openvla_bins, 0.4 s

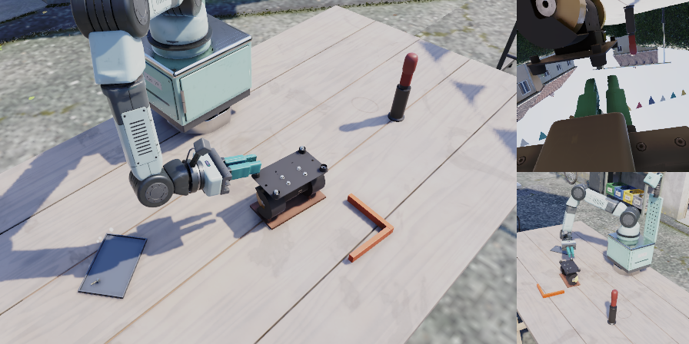R -12 -17 965, 88 -18 44, -44 -63 63, 13. Camera 814, -1 -71 -71

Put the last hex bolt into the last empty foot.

104 143 109 112 102 148 81
